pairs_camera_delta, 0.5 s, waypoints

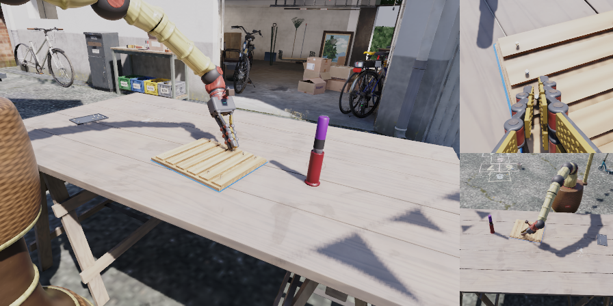R 13 -36 1028, 29 94 -16, -81 16 -56, 6. Base. Camera 437, 4 -91 -41

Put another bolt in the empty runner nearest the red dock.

position x=-6 y=-8 z=-1 rotation rx=+2.1 ry=-0.1 rz=-4.0 grip=-6 | base forward=+0 left=+0 turn_left=+0.0
